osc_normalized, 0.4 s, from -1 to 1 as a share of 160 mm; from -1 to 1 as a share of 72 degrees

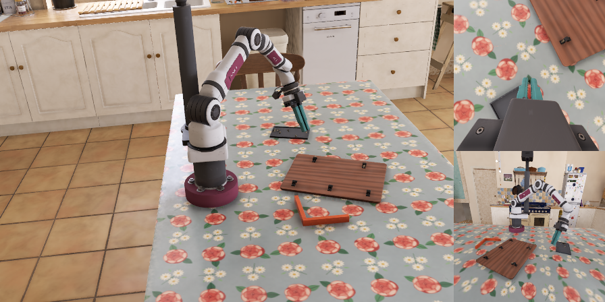R 359 312 60, 28 -36 -89, -80 -60 -1, 6. Camera 45 -1306 819, 1 89 -46, 100 -4 -7

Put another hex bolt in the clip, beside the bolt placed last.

[0.041, -0.473, 0.009, 0.277, 0.115, -0.340, 1.00]
